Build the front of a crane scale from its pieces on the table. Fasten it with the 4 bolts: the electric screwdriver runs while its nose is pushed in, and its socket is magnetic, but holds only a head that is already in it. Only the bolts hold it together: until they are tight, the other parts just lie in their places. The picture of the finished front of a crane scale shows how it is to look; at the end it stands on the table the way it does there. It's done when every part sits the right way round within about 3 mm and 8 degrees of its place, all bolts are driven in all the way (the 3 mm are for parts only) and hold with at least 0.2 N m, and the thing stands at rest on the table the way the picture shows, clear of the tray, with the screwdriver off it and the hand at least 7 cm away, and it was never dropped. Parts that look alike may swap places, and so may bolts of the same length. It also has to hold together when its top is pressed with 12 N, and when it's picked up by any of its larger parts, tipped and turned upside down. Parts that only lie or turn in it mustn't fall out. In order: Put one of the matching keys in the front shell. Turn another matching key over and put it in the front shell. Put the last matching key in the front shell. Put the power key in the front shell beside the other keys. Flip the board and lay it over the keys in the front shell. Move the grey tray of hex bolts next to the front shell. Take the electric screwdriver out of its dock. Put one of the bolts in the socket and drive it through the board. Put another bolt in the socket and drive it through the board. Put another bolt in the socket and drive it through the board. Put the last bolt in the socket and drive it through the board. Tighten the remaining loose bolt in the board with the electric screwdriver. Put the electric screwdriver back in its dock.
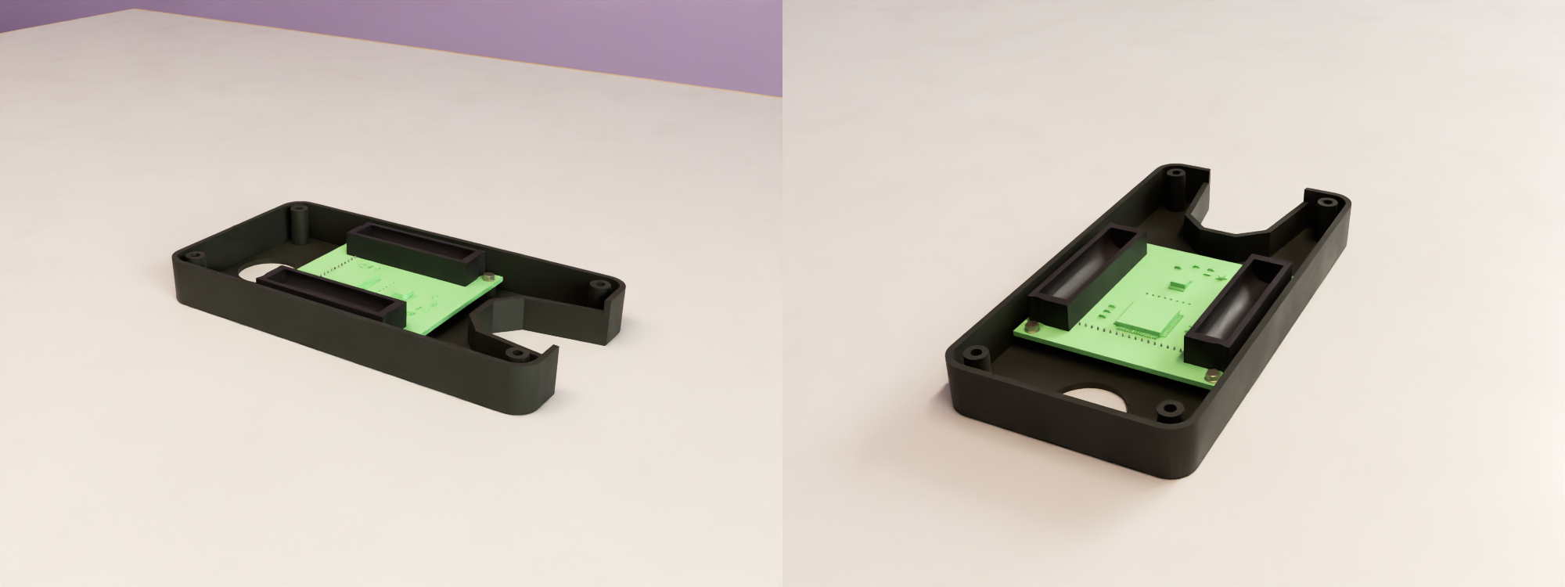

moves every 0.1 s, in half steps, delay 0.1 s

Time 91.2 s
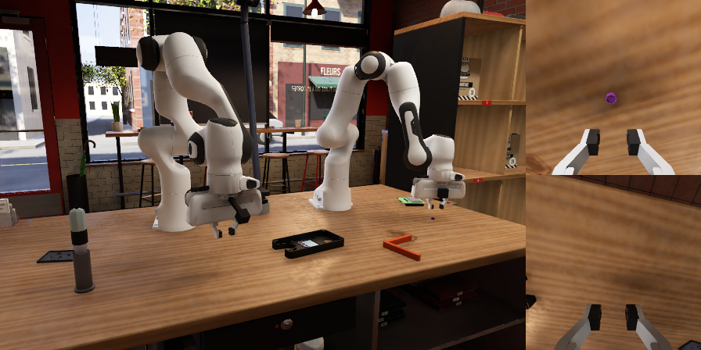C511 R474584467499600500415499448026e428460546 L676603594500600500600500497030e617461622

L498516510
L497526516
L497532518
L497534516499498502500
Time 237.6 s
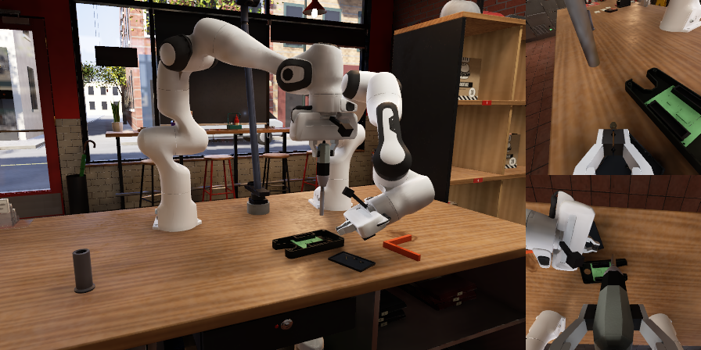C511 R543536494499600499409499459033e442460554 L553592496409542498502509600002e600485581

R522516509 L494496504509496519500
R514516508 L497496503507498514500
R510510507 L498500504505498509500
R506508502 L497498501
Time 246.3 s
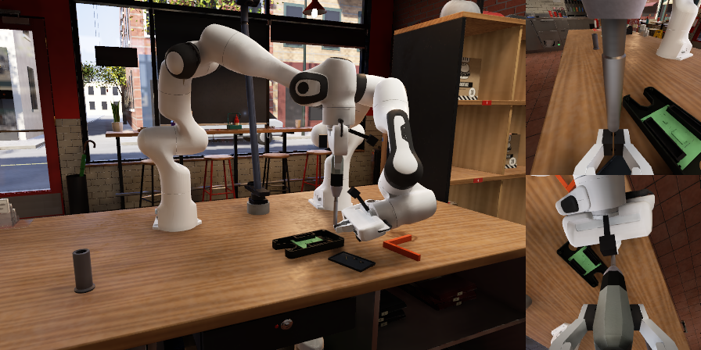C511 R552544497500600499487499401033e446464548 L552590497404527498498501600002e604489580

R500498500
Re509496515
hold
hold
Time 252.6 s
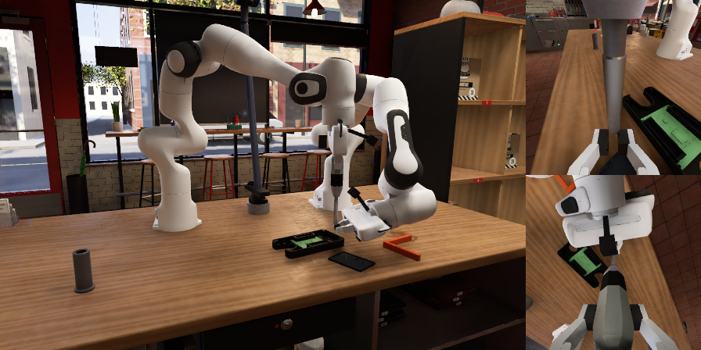C511 R552544497501600500486500401033e447464550 L552590497404527498498501600010e604489580

hold
hold
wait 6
R500490500 L507500499
R500480500 L518498499
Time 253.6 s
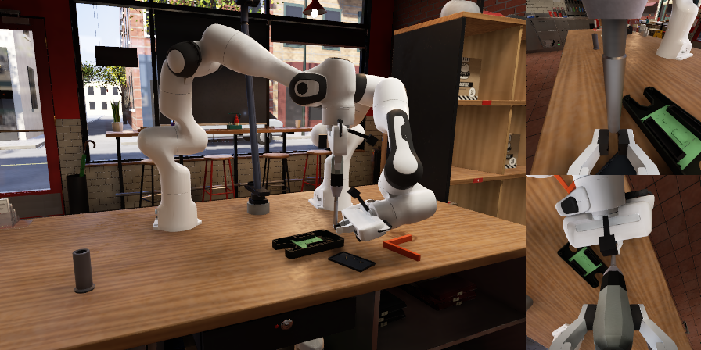C511 R552544497501600499486500401033e447464550 L552590497404527498498501600010e604489580

R493480501500498500500 L527496509500500496500
R482494506 L530494522499500491490
R474504511500498500500 L522498544502500481500
R470504513500496500500 L512506568502502470500
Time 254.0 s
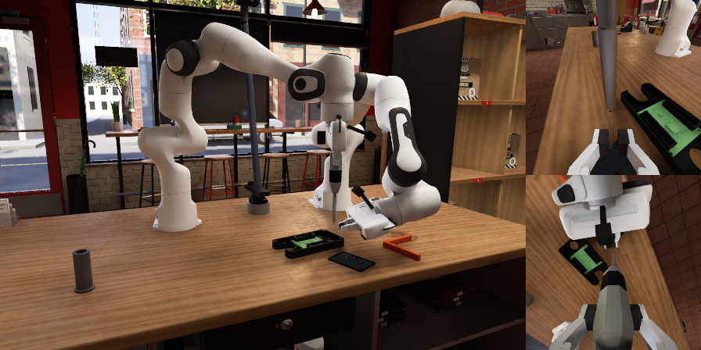C511 R550542497501600500487500401033e446462551 L556589499405530498498501600010e604486582

R467504516500496500500 L495514583500502465500
R462506518500496500500 L491526583501502463500
R457508523500494500500 L482538566502502470500
R454510526500492500500 L480546542502502481500
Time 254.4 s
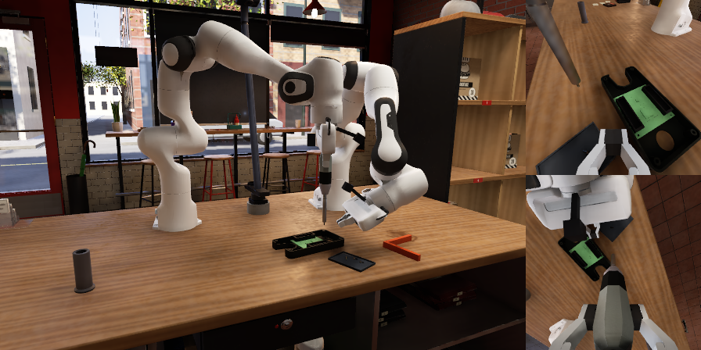C511 R543544501501600500489500401033e441459557 L557593514414550498498501600000e598474590

R456512527499492502500 L482548523502500490500
R460514528501492503500 L485540509
R469518532502492501500 L488528502
R476526531500492500500 L491522501
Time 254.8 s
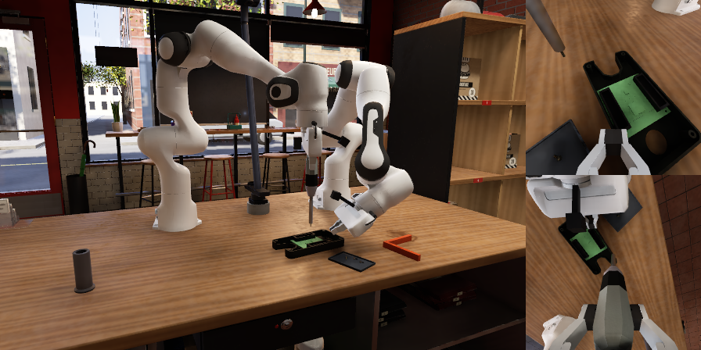C511 R534547507501600500496500400033e437455565 L554601520418558499499500600000e595475589

R488528528500492500500 L494516499
R499530523 L496514500
R509528515500498500500 L498508499
R518530508500498500500 L497508501
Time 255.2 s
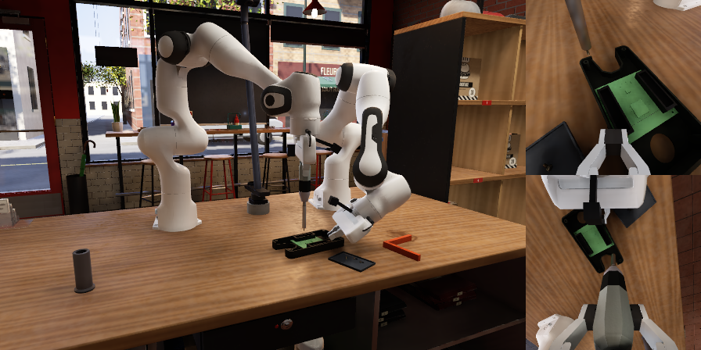C511 R531553512501600500501500400033e436454568 L552605520419558499499500600000e595477587

R521528502 L500508500
R515524500 L500506500
R509520499 L501504498
R506518501 L500502500
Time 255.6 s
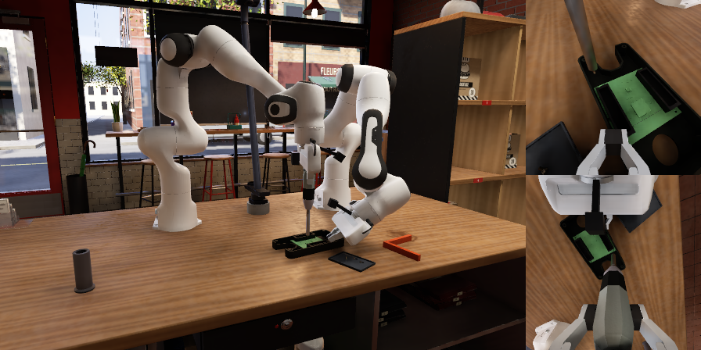C511 R534559513501600500501500400033e439456563 L552607520419558499499500600000e596478586

R504514500 L499504502
R502510501 L500504500
R500508500 L500504500
R500508500
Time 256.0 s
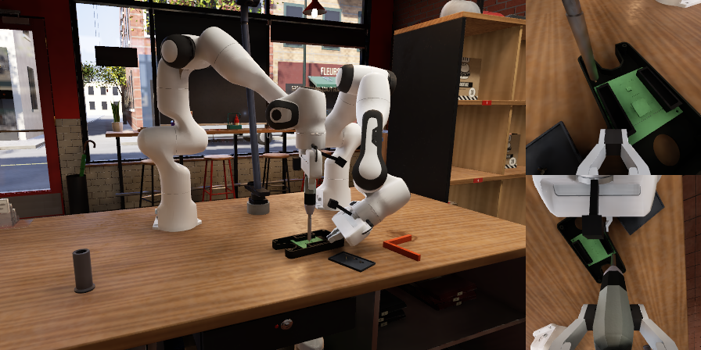C511 R535562513501600500501500400033e440457561 L552607520419558499499500600000e596479585

R498506499 L501506503
R499504502 L501508503
hold
R500500500
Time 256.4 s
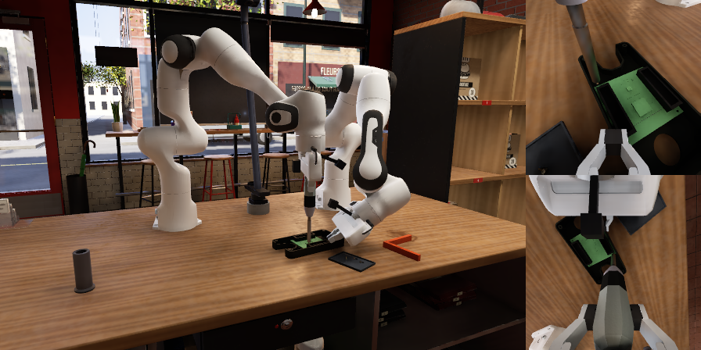C511 R535564513501600500502500400033e441457560 L552607520418558499499501600000e596479585

hold
hold
hold
hold
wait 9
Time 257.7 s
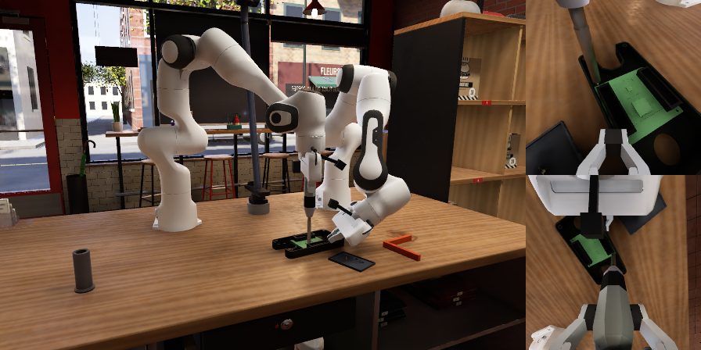C511 R535564513501600500502500400033e441457560 L552607520418558499499500600000e596479585

hold
hold
hold
hold
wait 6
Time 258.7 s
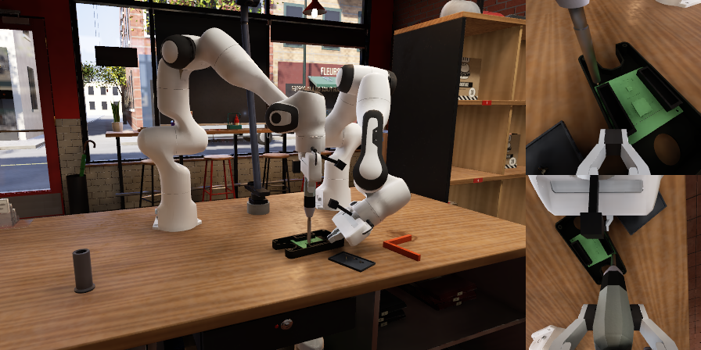C511 R535564513501600500502500400033e441457560 L552607520418558499499500600000e596479585

hold
hold
hold
hold
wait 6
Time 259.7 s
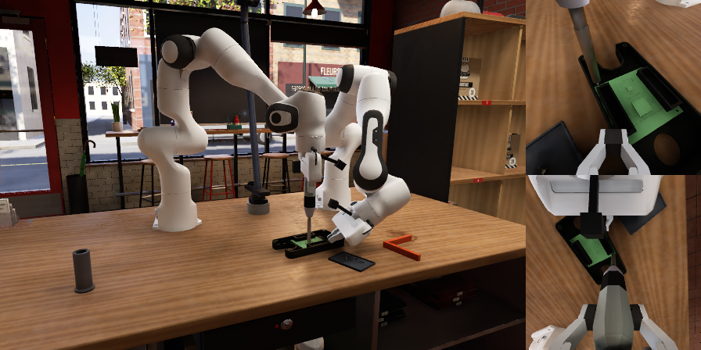C511 R535564513501600500502500400033e441457560 L552607520418558499499500600000e596479585

hold
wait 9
R498504499
R494510498
R494512498
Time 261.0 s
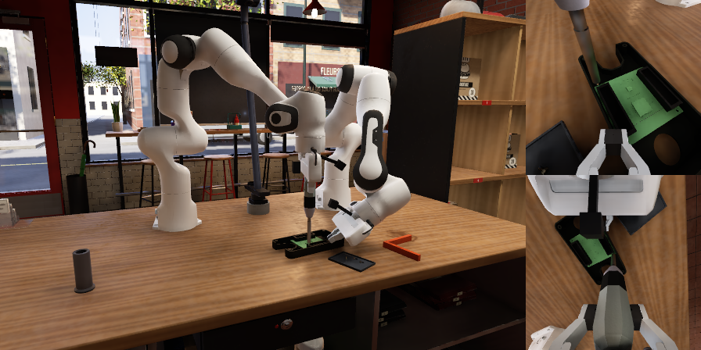C511 R535565513501600500502500400033e441457560 L552607520418558499499500600000e596479585

R498508499
R500504500
R500504500
R502502501
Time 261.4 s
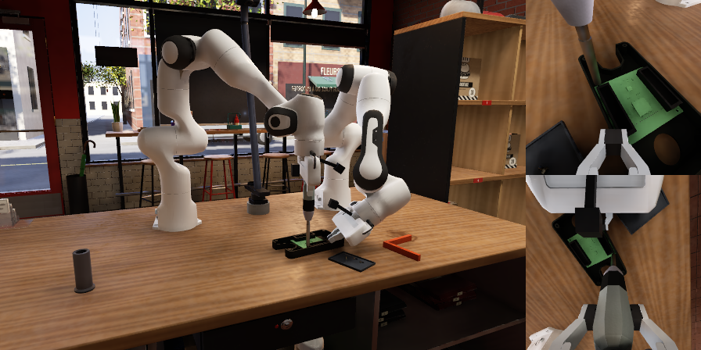C511 R534567513501600500501500400033e441458559 L552607520418558499499500600000e596479585

R502502501
R502500501
R500502500
R500504500
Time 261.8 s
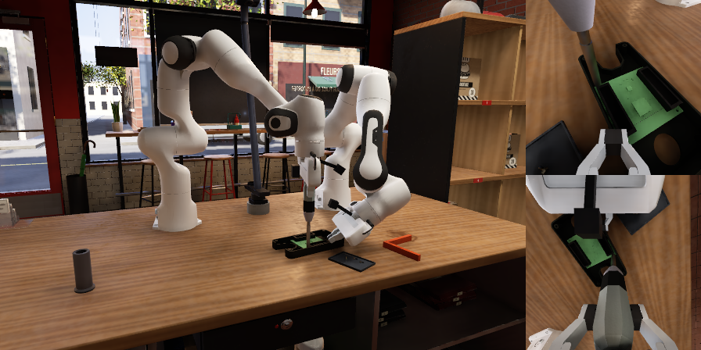C511 R535568513501600500501500400033e441458558 L552607520418558499499500600000e596479585

R500504500
R500502500
hold
hold
hold
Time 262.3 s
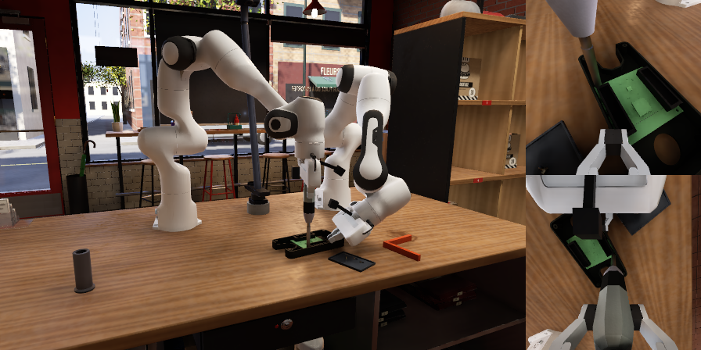C511 R535569513501600500502500400033e442458557 L552607520418558499499500600000e596479585

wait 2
R500500500
R500502500
R502504501
R504502502
R503502503
R498502504
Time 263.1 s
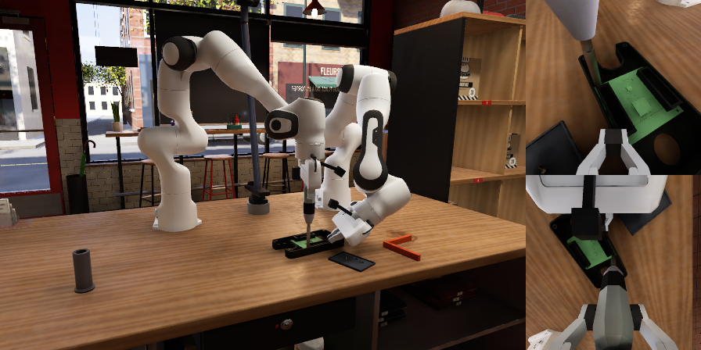C511 R535570513500600500501500400033e442459557 L552607520418558499499500600000e596479585

R495502502
R494502499
R497502497
R499502493
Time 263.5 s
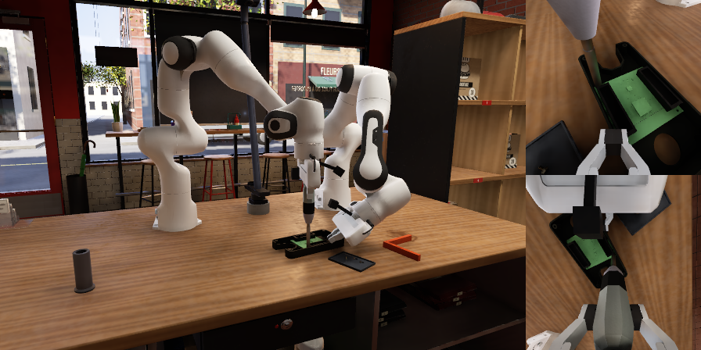C511 R534570513502600500502499400033e442458558 L552607520418558499499500600000e596479585

R502502494
R506502496
R507502503
R505500504
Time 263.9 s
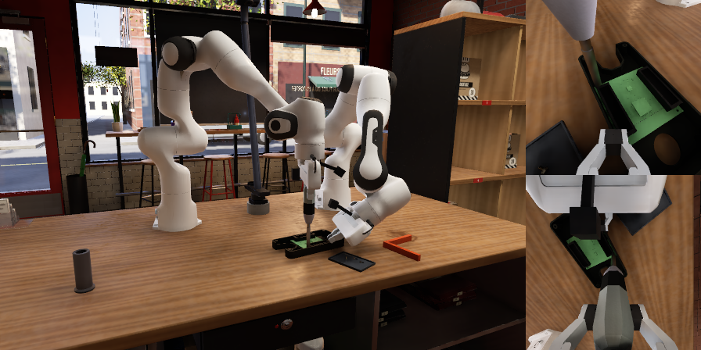C511 R535570513500600501502501400033e442459556 L552607520418558499499500600000e596479585

R501502503
R498504499
R496504498
R498506499
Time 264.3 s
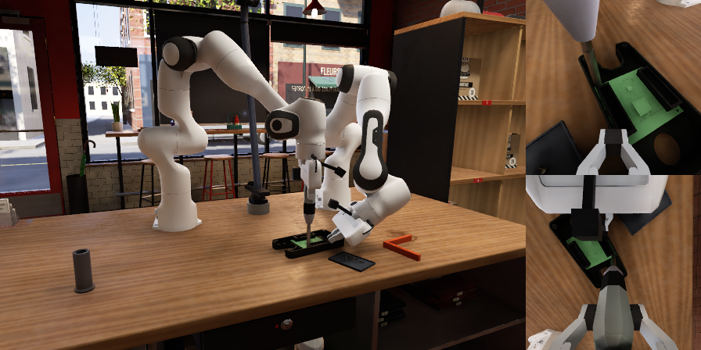C511 R535570513500600500502500400033e442459557 L552607520418558499499500600000e596479585

hold
R500506500
R500506500
hold
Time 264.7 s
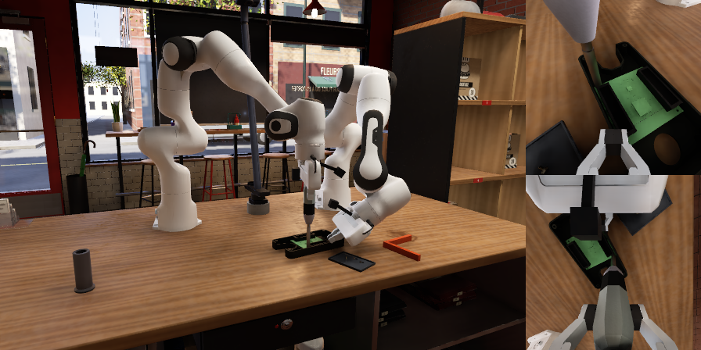C511 R535570513501600500502500400033e442459557 L552607520418558499499500600000e596479585

hold
hold
hold
hold
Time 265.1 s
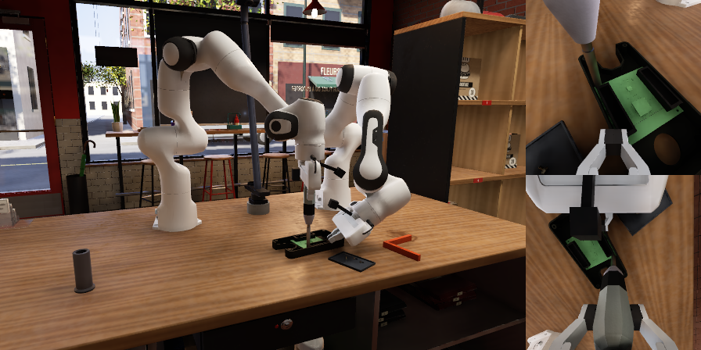C511 R535570513501600500501500400033e442459557 L552607520418558499499500600000e596479585

hold
hold
hold
hold
